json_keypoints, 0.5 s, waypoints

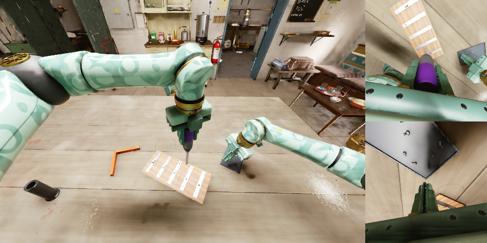R 477 -200 817, -6 36 -93, -92 -38 -9, 2. L 409 -8 1045, -1 -1 -100, 43 -90 0, 33. Base. Camera 164 2 1343, 73 2 -68, 3 -100 0
{"right": {"points": [483.6, -242.8, 928.6, 486.6, -195.9, 817.7, 466.4, -204.3, 815.8]}, "left": {"points": [409.6, -7.8, 1164.5, 420.4, -32.6, 1044.6, 397.4, 15.6, 1044.5]}, "base": [0.0, 0.0, 0.000]}

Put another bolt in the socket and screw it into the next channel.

{"right": {"points": [475.6, -223.9, 923.2, 464.2, -145.8, 832.1, 456.0, -164.6, 820.1]}, "left": {"points": [409.4, -7.8, 1165.5, 418.1, -28.0, 1045.6, 399.4, 11.1, 1045.5]}, "base": [0.0, -0.1, 0.000]}
